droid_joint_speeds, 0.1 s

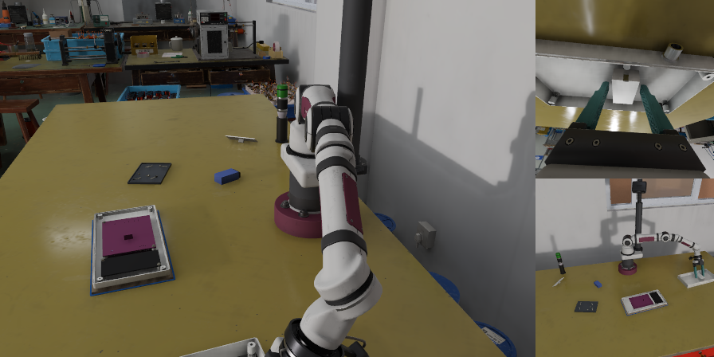R joints -76 77 38 -49 68 65, 254 563 784, 47 6 -88, -12 99 0, 57. Camera 314 918 1303, -20 -89 -41, -97 22 0

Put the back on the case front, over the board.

[0.00, 0.00, 0.00, 0.00, 0.00, 0.00, 0.78]
